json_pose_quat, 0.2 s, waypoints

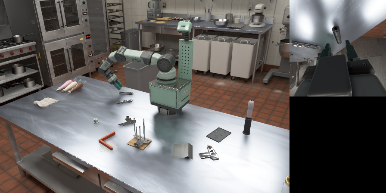R -14 -528 70, -26 59 -77, -91 -41 0, 50. Camera 1507 891 947, -72 -54 -43, -59 81 -4
{"arm": {"position": [-0.014, -0.528, 0.070], "rotation": [0.187, -0.789, 0.511, 0.286], "gripper": 0.050}}

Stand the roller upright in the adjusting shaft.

{"arm": {"position": [-0.015, -0.526, 0.065], "rotation": [0.193, -0.784, 0.508, 0.299]}}
